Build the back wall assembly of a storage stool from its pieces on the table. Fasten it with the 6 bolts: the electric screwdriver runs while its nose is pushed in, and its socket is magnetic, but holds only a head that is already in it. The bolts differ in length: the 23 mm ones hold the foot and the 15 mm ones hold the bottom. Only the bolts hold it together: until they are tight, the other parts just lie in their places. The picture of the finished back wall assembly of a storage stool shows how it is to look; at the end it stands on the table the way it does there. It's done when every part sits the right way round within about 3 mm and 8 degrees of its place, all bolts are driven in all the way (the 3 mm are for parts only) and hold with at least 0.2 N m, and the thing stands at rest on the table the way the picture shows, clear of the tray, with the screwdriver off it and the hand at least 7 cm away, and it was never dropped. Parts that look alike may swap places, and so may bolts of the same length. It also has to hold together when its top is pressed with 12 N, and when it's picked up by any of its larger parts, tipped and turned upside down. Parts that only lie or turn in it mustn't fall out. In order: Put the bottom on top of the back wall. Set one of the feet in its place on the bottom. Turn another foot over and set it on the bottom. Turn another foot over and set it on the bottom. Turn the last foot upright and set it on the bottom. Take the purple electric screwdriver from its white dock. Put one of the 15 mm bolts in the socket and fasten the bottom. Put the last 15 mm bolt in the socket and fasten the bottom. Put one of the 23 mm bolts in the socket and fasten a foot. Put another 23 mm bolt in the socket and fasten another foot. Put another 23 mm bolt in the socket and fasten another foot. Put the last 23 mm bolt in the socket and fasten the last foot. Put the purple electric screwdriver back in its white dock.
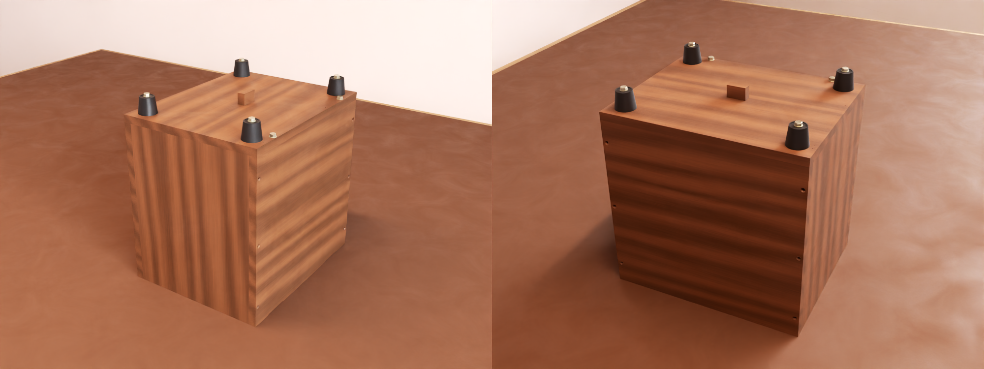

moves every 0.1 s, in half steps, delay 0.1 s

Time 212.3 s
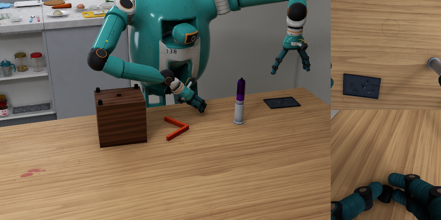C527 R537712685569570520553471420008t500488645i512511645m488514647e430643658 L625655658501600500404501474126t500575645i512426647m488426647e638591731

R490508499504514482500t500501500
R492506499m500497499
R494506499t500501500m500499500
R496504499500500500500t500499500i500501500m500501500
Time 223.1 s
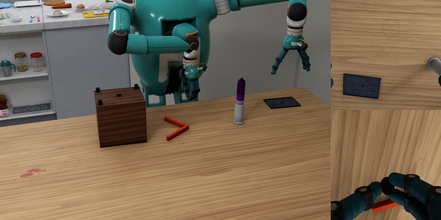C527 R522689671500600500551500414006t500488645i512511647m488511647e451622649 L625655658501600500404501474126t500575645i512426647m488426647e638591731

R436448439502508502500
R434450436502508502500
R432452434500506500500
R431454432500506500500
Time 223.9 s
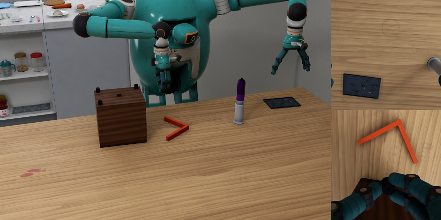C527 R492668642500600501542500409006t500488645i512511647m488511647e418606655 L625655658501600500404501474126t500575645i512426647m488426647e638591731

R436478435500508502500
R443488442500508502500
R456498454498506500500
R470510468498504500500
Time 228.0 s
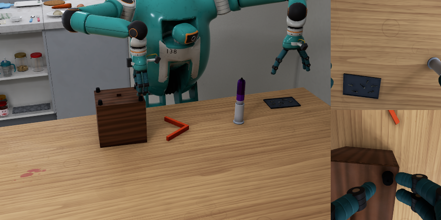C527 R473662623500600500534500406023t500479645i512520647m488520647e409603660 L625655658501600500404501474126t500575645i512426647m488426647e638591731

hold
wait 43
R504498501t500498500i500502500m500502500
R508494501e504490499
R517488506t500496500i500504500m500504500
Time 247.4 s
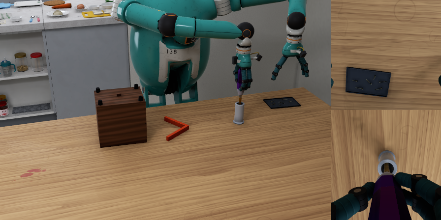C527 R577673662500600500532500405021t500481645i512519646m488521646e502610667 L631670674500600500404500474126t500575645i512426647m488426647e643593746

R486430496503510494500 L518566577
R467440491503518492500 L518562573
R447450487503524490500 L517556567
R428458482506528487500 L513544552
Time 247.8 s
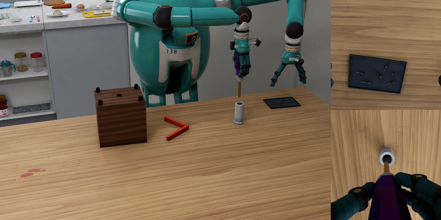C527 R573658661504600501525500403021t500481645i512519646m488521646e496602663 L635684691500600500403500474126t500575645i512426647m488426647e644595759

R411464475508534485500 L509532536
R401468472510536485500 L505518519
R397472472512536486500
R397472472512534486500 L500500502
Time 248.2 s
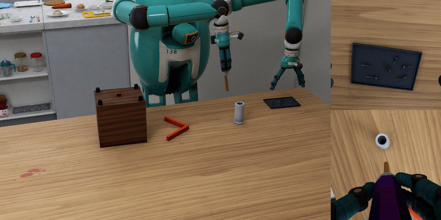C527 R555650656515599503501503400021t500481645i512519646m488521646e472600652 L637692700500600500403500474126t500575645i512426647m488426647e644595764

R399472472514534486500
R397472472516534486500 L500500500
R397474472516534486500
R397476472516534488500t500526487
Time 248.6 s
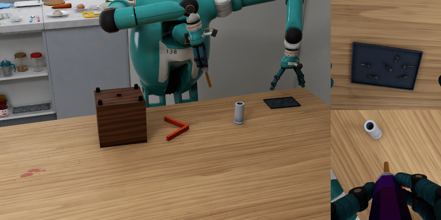C527 R533644650528596507476514404021t500481645i512519646m488521646e443601649 L637692700500600500403500474126t500575645i512426647m488426647e644595764

R399478472518534488500
R401478472520532489500
R401478472520532487500i500478491
R401476470520532487500e403492555
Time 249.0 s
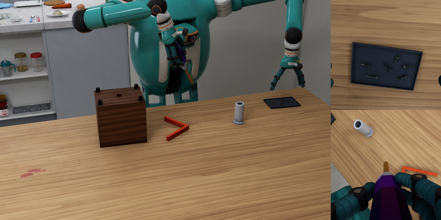C527 R511639644540591511455530416021t500481645i512519646m488521646e417602656 L637692700500600500403500474126t500575645i512426647m488426647e644595764

R399476468522530489500
R397474468522530489500
R395476469524530489500
R397476472524528489500
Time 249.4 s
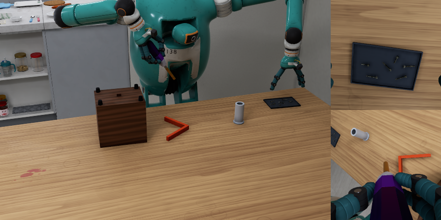C527 R489634638552584514440547435021t500482645i512519646m488521646e397601669 L637692700500600500403500474126t500575645i512426647m488426647e644595764

R403480474526528489500
R410480477525526491500t500526488m500476491
R420480479523524491500
R438484483519520493500
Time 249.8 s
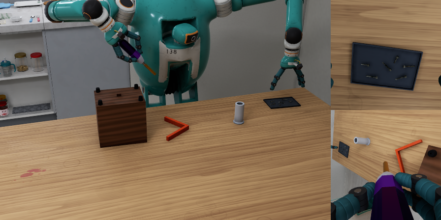C527 R468629632562577517434563459021t500482645i512519646m488521647e387599681 L637692700500600500403500474126t500575645i512426647m488426647e644595764

R455492488515516494500m500476490
R473496492510508497500t500525488
R488498496
R498498498502502500500
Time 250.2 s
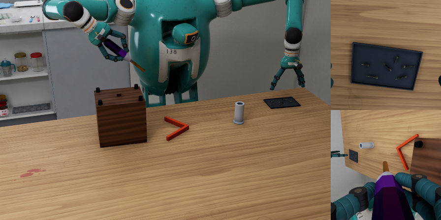C527 R457627629568571518433570475021t500482645i512519646m488521647e384598685 L637692700500600500403500474126t500575645i512426647m488426647e644595764

hold
hold
R500498502
hold
hold
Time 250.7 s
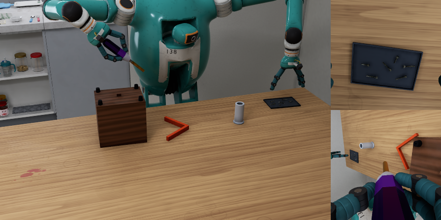C527 R457626629568571518433570476021t500482645i512519646m488521647e384598685 L637692700500600500403500474126t500575645i512426647m488426647e644595764

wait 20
Rm500475489
hold
hold
hold
Rt500525489
hold
hold
Rt500525488 L502504502500504500500t500492500i500509500m500509500
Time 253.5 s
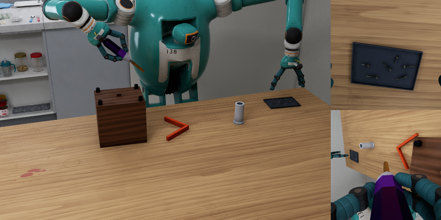C527 R457627629568571518433570476021t500482645i512519646m488521647e384597685 L637692700500600500403500474126t500575645i512426647m488426647e644595764

Rm500476490 L505508505500510500500t500488500i500512500m500512500
L512520512500520500500t500489500i500511500m500511500
L523538521500532500500t500491499i500511499m500511499
L530554528500542500500t500493500i500511500m500511500
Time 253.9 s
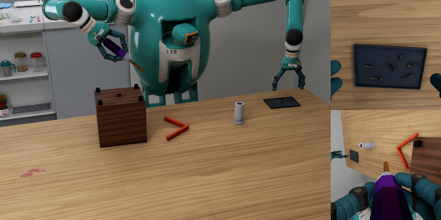C527 R457626629568571518433570476021t500482645i512519646m488521647e384597685 L639695702500600500401500485108t500564646i512438647m488438647e644595764

L534562533500550500500t500494500i500511500m500511500
L532562531500550500500t500494500i500512500m500512500
L525556524500546500500t500493500i500512497m500512497
L514542512498536500500t500492500i500512493m500512493e502512486
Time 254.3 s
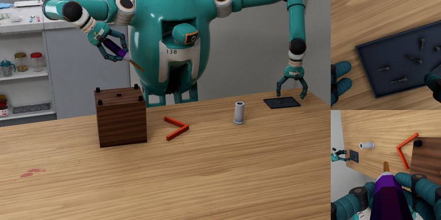C527 R457626629568571518433570476021t500482645i512519646m488521647e384597685 L646709708500600501402499521087t500556646i512452647m488452647e645599764

L507528505498524498500t500492500i500513487m500513487
L504516503500514498500t500491498i500512487m500512487
L501510504t500491494i500510490m500510490
L502504502500500500500t500490491i500510496m500510496
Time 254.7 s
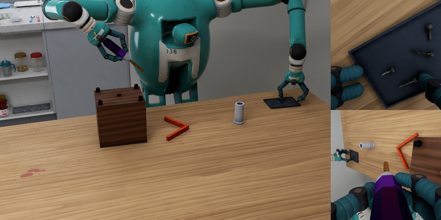C527 R457627629568571518433570476021t500482645i512519646m488521647e384597685 L647714710500600501407500537061t500547645i512469633m488469633e645601761

Lt500489487i500509498m500509498
Lt500489489i500512500m500512500
Lt500491493i500512500m500512500
Ri500478490 Lt500493497i500507500m500507500
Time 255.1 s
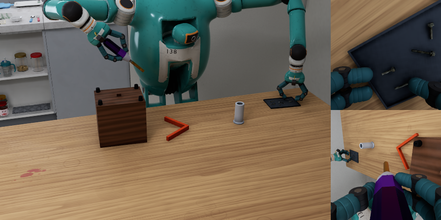C527 R457627629568571518433570476021t500482645i512519646m488521647e384597685 L648714710500600501407500537035t500532631i512480631m488480631e645602761

Lt500494499i500505500m500505500
Lt500495500i500503500m500503500
Lt500490500i500503500m500503500
Lt500497499i500502499m500502499
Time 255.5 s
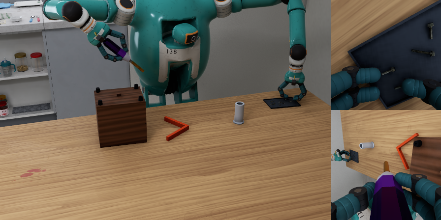C527 R457627629568571518433570476021t500482645i512519646m488521647e384597685 L648714710500600501407500537020t500524630i512487631m488487631e645602761

Lt500492497i500506497m500506497
Lt500488493i500510494m500510494
Lt500484491i500513493m500513493
Lt500487494i500509495m500509495
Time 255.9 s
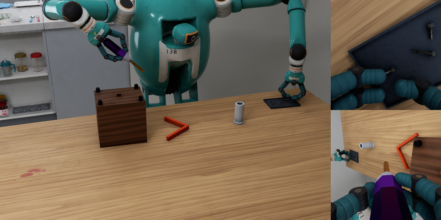C527 R457626629568571518433570476021t500482645i512519646m488521647e384597685 L648714710500600501407500537003t500514625i512494627m488494627e645602761

Lt500502506i500492505m500492505
Lt500505506
Lt500506506
hold
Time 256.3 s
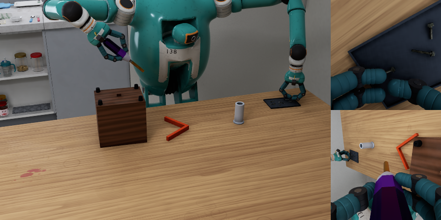C527 R457626629568571518433570476021t500482645i512519646m488521647e384597685 L648714710500600501407500537006t500512628i512489630m488489630e645602761

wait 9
Rm500475489
hold
hold
hold
L500502500504498499500
L500506500511496495500
L500510498511496495500
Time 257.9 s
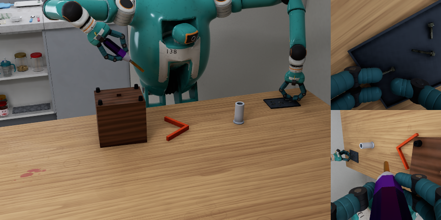C527 R457626629568571518433570476021t500482645i512519646m488521647e384597685 L648714710501600502407500536008t500513629i512488631m488488631e645602760

L502514498508496497500
L502514500
L500512500
L498508500
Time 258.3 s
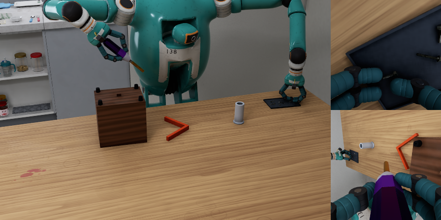C527 R457627629568571518433570476021t500482645i512519646m488521647e384597685 L648717710503600508406500534008t500513629i512488631m488488630e646605756

hold
L498504502500500500500
Lt500494500i500505500m500504501
Ri500478491 L498506502
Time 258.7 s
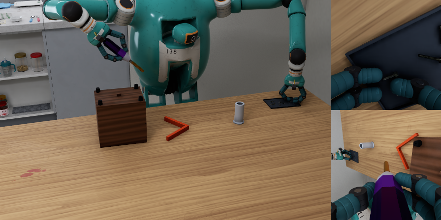C527 R457627629568571518433570476021t500482645i512519646m488521647e384597685 L648718710503600508406501533008t500513629i512488631m488488630e646605756

Li500505500m500504501
Lt500496500i500505500m500504501
Lt500500499i500501500m500500501
Lt500498498i500502499m500502499
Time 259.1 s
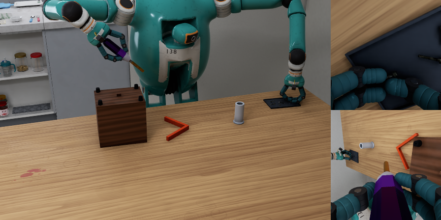C527 R457627629568571518433570476021t500482645i512519646m488521647e384597685 L648718710504600508406501533000t500507629i512493630m488493630e646605756

Lt500496497i500503498m500503498
hold
L500504502
Lt500499500i500501500m500501500
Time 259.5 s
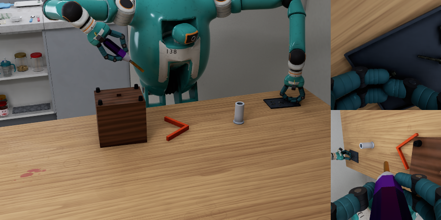C527 R457627629568571518433570476021t500482645i512519646m488521647e384598685 L648718710504600508406501533000t500505628i512495629m488495629e646605756

hold
L500502502
L500500502
L500494502
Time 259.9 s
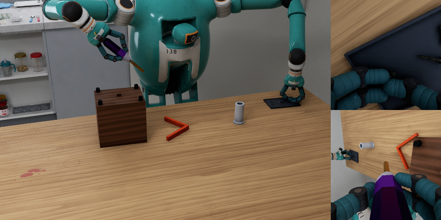C527 R457627629568571518433570476021t500482645i512519646m488521647e384597685 L648718710504600508406501533000t500505628i512495629m488495630e646605756

L500486500
L500480498
L500482500
L500490502
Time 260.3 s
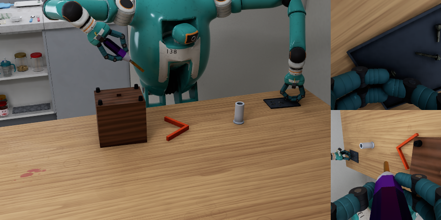C527 R457626629568571518433570476021t500482645i512519646m488521647e384597685 L648715710503600508406500533000t500505628i512495629m488495630e646604757

hold
hold
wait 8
L498496500
L494490497500500502500
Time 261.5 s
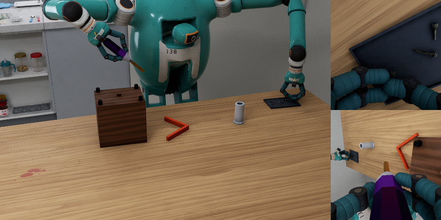C527 R457626629568571518433570476021t500482645i512519646m488521647e384597685 L648714710503600508406500533000t500505628i512495629m488495630e645603758

L483482492499500506500
L466474485497500508500
L447466476497502510500
L429460470496502512500
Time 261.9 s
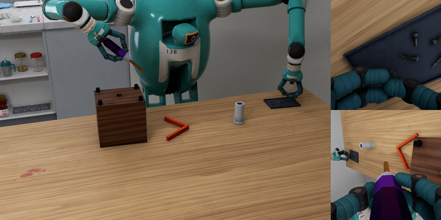C527 R457626629568571518433570476021t500482645i512519646m488521647e384597685 L642709707499600506406497534000t500505628i512495629m488495630e645601759

L418460462496500512500
L413462460496500514500
L411466457496502514500
L411468459494502513500e496496469
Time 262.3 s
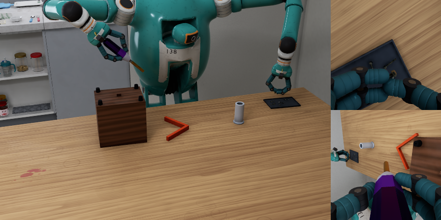C527 R457627629568571518433570476021t500482645i512519646m488521647e384597685 L624701699490599504407489535000t500505628i512495629m488495630e645600757

L408468461494500513500
L408468463494500513500
L406472463496502514500
L409472459496502514500
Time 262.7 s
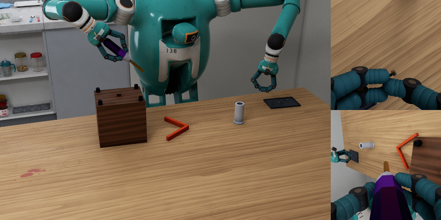C527 R457627629568571518433570476021t500482645i512519646m488521647e384597685 L603694690481598499408482536000t500505628i512495629m488495630e644600750

L409474459494500513500
R500498500 L407474459494500513500e488504444
L407472457494502513500
Rt500525489 L407472455494502513500
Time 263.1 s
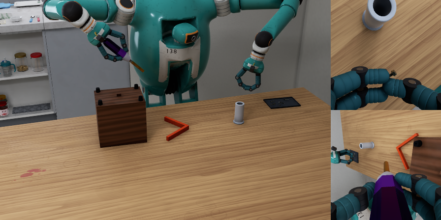C527 R457627629568571518433570476021t500482645i512519646m488521647e384597685 L583688681471596496411475538000t500505628i512495629m488495630e642601739

L407468455494500513500
L407470459496500514500
L407470459494502513500e470504437
Rt500525488 L407472459494502513500
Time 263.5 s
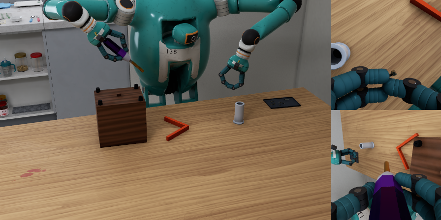C527 R457626629568571518433570476021t500481645i512519646m488520646e384597685 L562681671462592493414468539000t500505628i512495629m488495630e637604725

L407472459494500513500
L407470459494500513500
L407472459494500513500
L407474459494500513500e449504443
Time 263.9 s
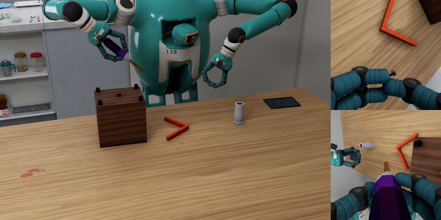C527 R457626629568571518433570476021t500481645i512519646m488520646e384598685 L541675662453588490418461541000t500505628i512495629m488495630e629605712

L407474459494502511500
L407474459492502511500
L407476459494500513500
L407476457494500513500
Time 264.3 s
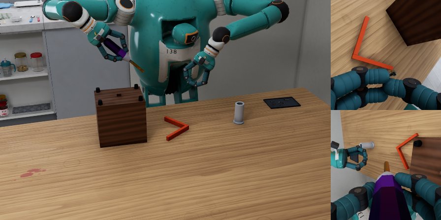C527 R457627629568571518433570476021t500481645i512519646m488520646e384597685 L520669653446583487422456544000t500505628i512495629m488495630e617607699

L407474459494500513500
L408474461492500513500e437502461
L414474462492500513500
L424478465494500511500
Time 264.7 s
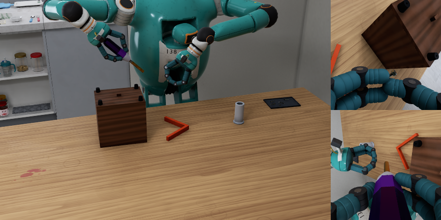C527 R457627629568571518433570476021t500481645i512519646m488520646e384598685 L499663644438576483427450546000t500505628i512495629m488495630e603609689

L441484472495500509500
L458488480495500507500
L475492489497500506500
hold
